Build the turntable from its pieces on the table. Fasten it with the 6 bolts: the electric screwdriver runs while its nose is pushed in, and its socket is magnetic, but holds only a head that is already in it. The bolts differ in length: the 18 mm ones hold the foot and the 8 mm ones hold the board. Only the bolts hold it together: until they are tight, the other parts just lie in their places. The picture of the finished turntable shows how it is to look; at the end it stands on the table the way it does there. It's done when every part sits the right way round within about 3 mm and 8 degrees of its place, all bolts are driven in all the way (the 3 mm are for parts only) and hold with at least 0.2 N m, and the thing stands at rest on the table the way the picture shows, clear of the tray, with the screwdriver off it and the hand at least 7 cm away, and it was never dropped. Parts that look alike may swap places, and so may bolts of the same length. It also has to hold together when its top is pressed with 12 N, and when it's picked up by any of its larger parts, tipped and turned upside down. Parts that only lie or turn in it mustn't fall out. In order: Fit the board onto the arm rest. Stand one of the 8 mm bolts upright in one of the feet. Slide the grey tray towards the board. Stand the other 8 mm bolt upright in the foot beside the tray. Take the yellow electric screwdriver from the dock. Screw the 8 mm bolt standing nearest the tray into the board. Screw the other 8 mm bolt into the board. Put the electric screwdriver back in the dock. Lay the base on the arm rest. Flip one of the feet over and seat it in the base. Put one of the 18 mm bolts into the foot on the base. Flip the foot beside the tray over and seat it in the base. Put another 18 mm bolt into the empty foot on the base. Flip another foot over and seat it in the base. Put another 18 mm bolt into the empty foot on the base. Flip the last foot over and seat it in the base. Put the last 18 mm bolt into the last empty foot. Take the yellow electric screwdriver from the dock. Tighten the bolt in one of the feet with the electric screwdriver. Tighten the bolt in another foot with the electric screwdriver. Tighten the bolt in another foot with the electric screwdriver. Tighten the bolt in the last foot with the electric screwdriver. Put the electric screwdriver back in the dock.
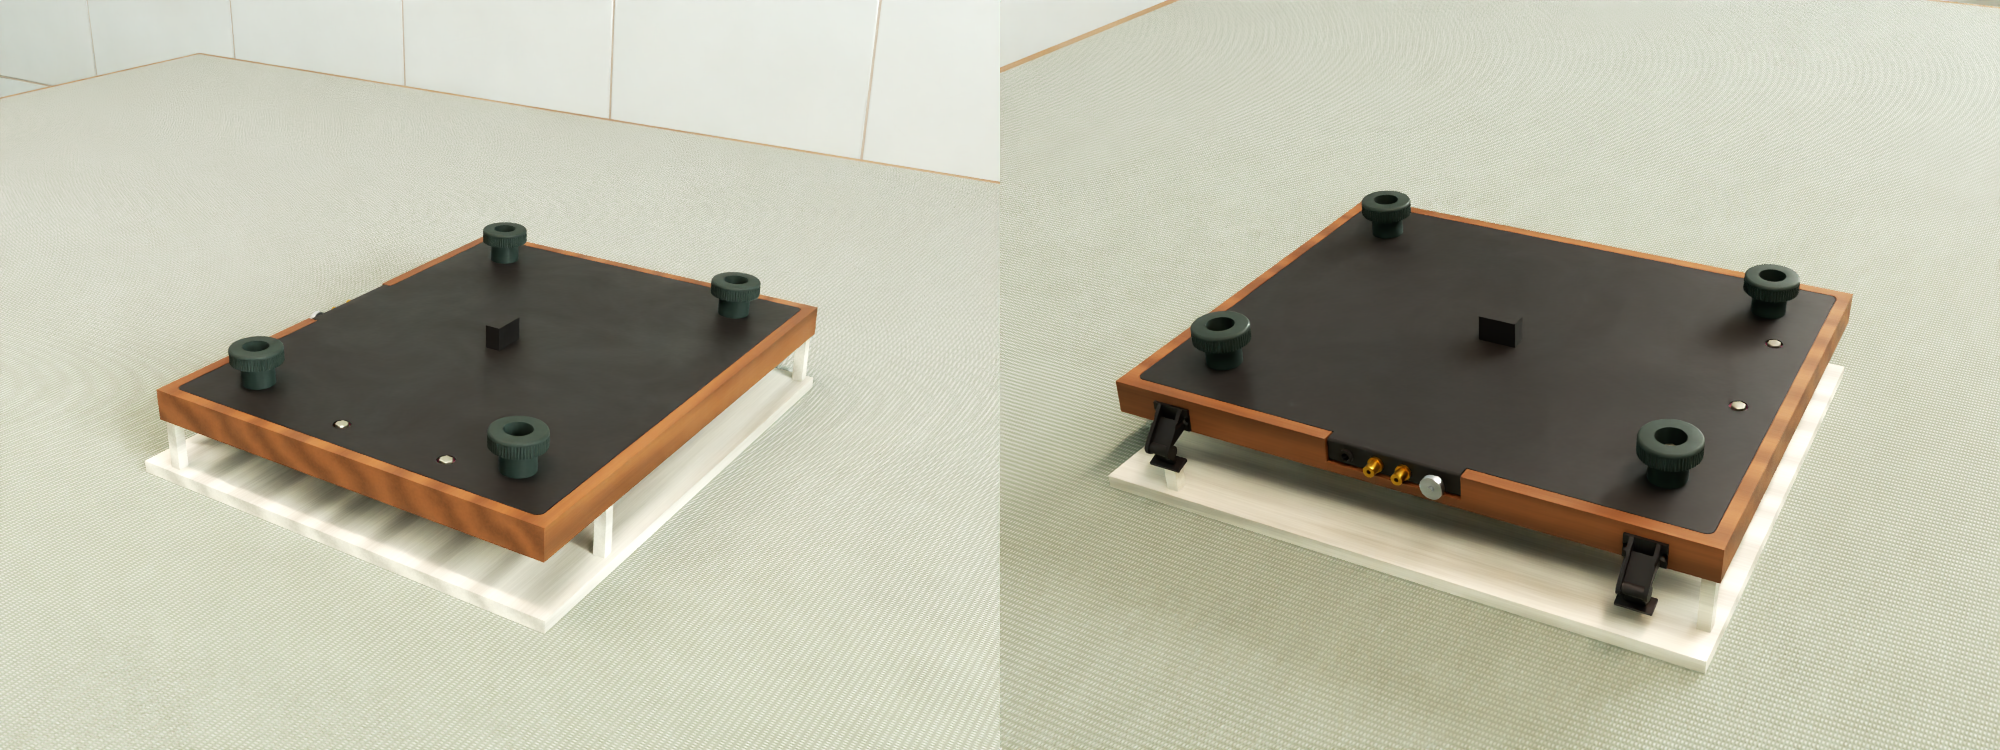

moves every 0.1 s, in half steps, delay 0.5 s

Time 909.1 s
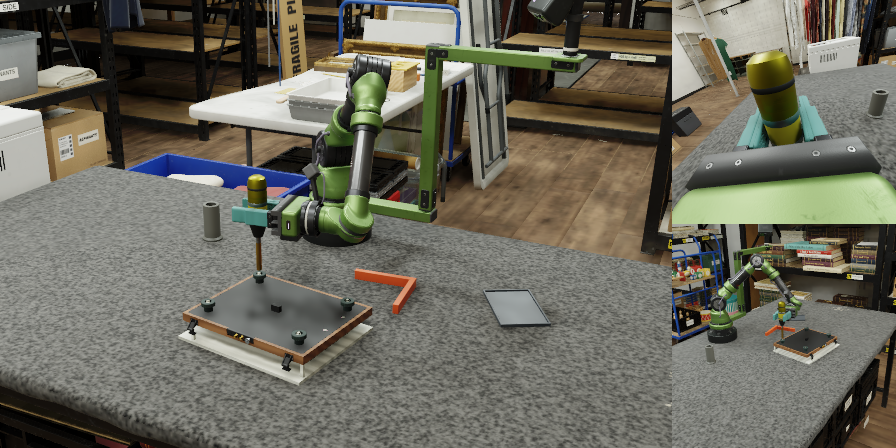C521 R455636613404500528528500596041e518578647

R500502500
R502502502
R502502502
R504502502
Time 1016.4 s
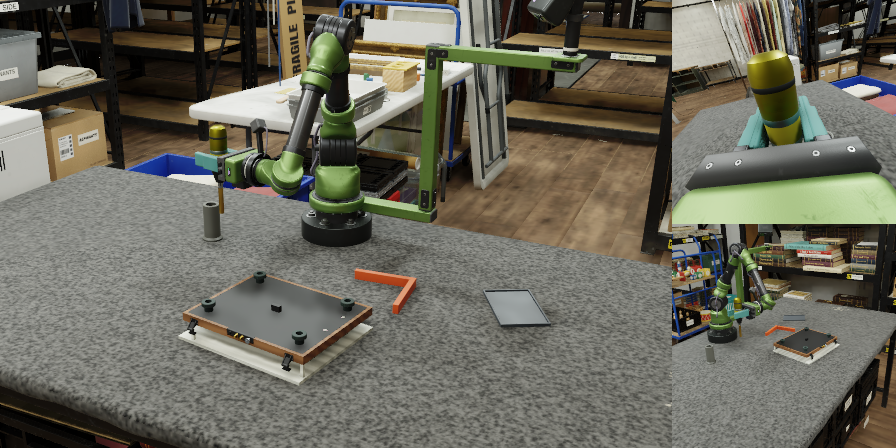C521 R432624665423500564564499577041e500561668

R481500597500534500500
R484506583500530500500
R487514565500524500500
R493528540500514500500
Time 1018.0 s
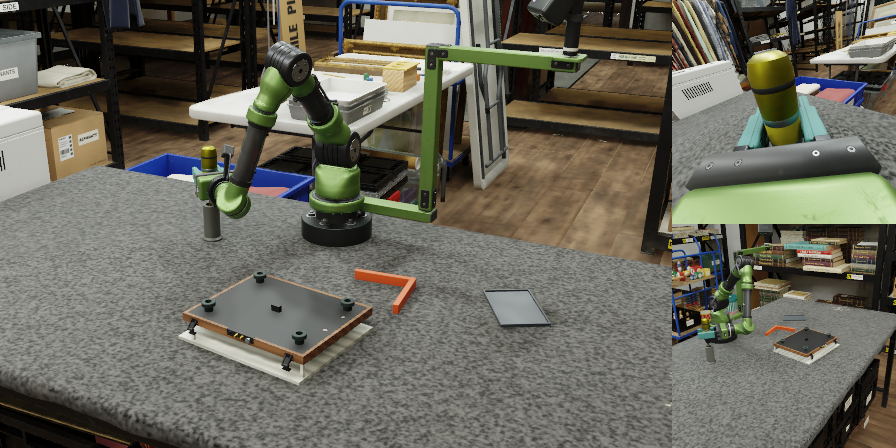C521 R425648703460500591591500540041e476576654

R500502500
hold
hold
hold
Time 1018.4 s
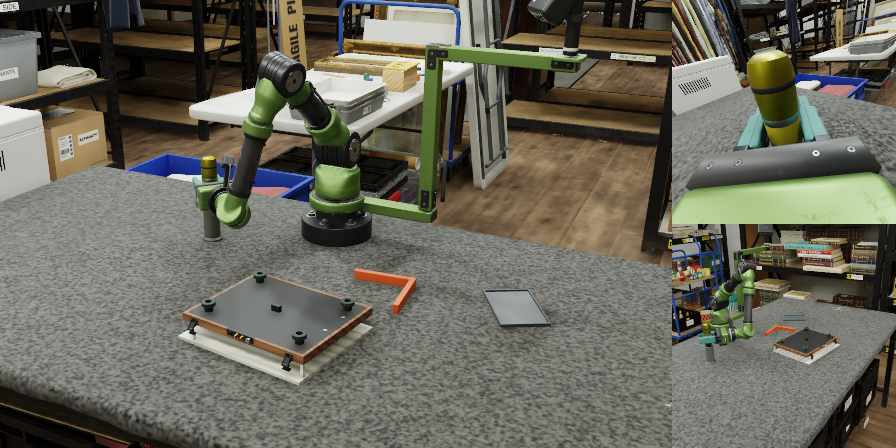C521 R424652703460500591591500540041e474579652

hold
hold
hold
R498500500500500500519
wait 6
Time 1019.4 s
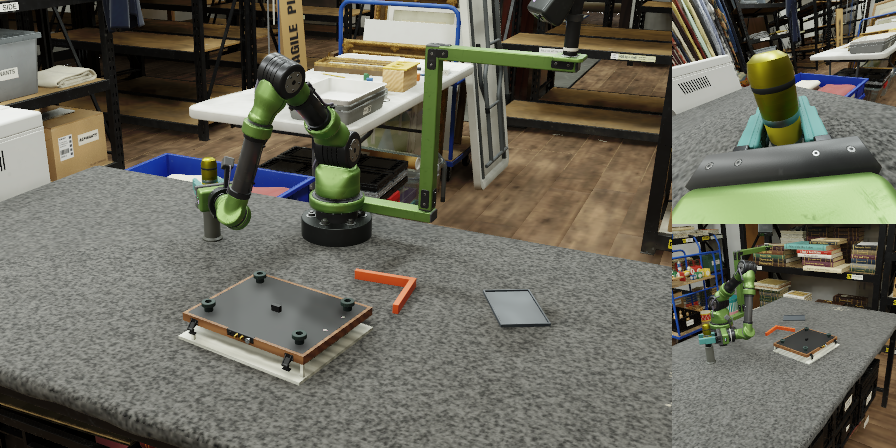C521 R424653703460501592592500540041e474579652

hold
hold
hold
hold
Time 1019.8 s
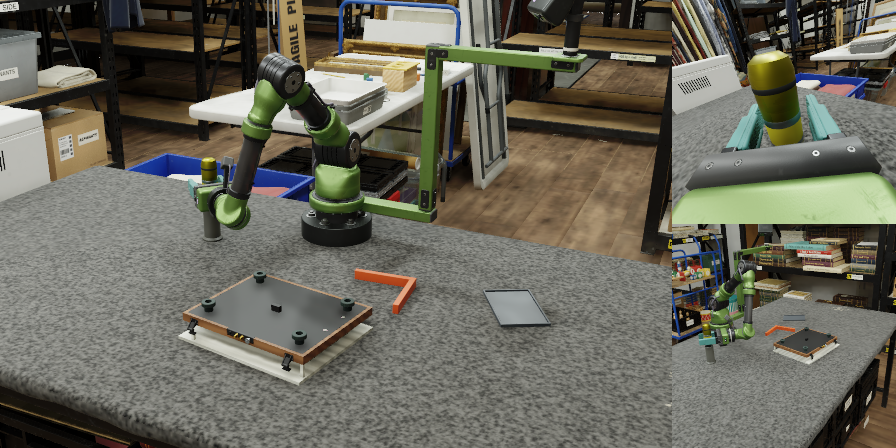C521 R424653703460501591591500540060e474579652

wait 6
R502500496
R509500483
R517500465
R524500444
R531494432
R533480430
R529464440
R517456461
R508458481
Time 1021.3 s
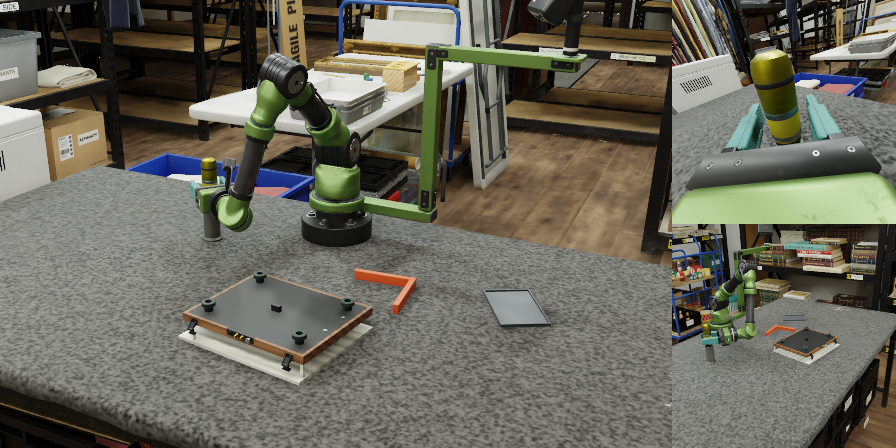C521 R427653698460501591591500540060e477579650

R503468490
R502480494
R500488496
R500492498
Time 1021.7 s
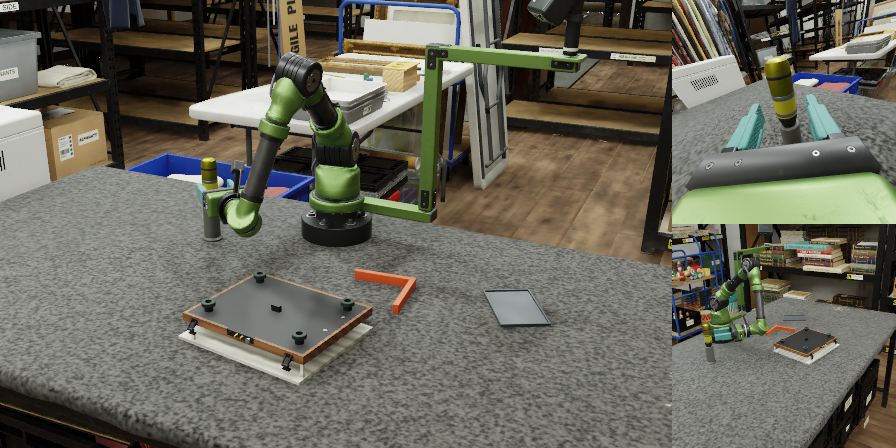C521 R433647684459501591591500541060e485576650

R500494498
hold
hold
hold
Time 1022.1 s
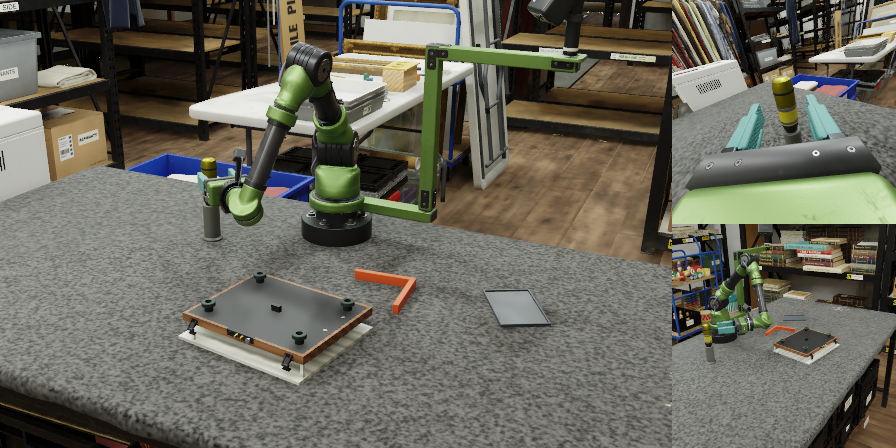C521 R434641682460501591591500540060e488573652

hold
hold
hold
hold
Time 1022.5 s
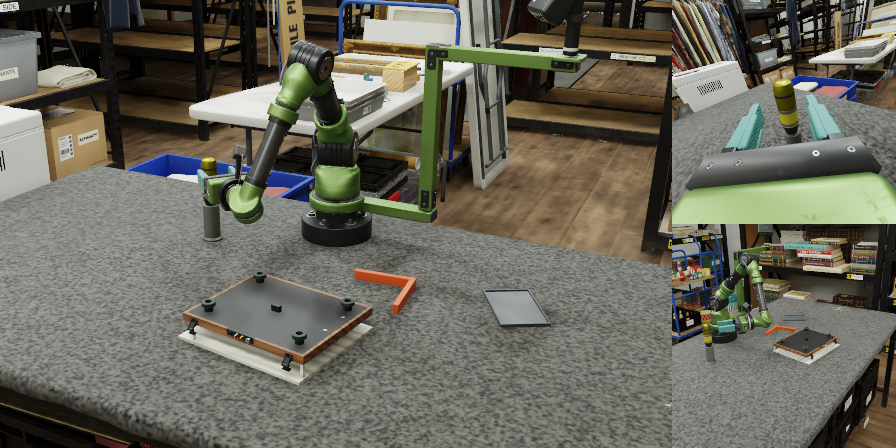C521 R434640682460501591591500540060e488573652

hold
hold
hold
hold
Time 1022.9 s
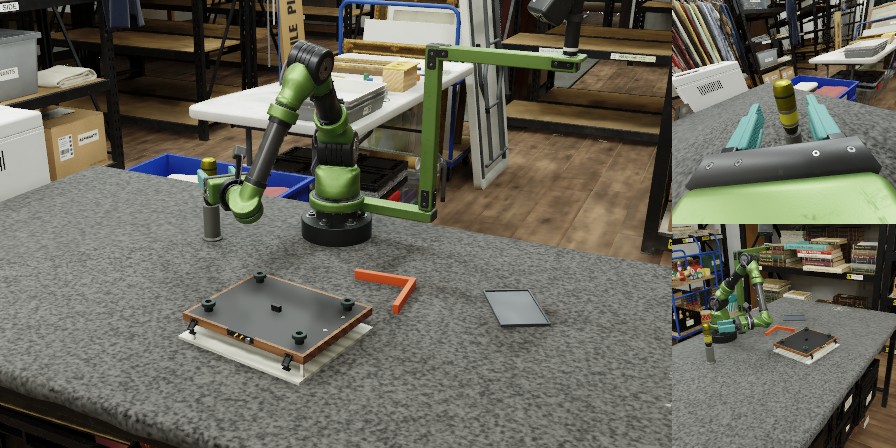C521 R434640682460501591591500540060e488573652

hold
hold
hold
hold
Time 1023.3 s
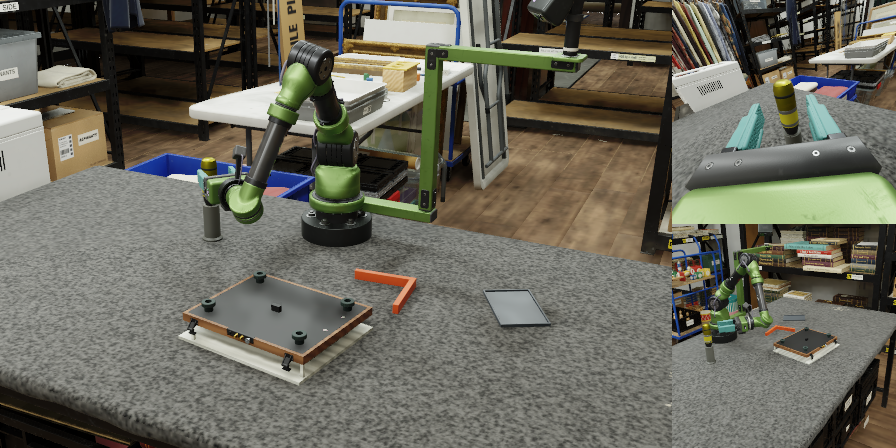C521 R434640682460501591591500540060e488573652

done
